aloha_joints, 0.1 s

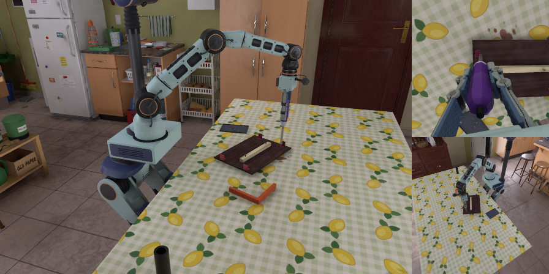R joints -35 46 -3 60 -1 77 42, 552 321 174, -2 -7 -100, -16 -98 7, 28. Torso joints 278. Base. Camera 677 -1083 726, -31 85 -43, 94 33 -3
[-0.602, 0.802, -0.052, 1.054, -0.021, 1.338, 0.731, 0.21, 0.278, 0.000, 0.000, 0.000]

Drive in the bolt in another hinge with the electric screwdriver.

[-0.594, 0.815, -0.051, 1.018, -0.019, 1.369, 0.723, 0.01, 0.279, 0.000, 0.000, 0.000]
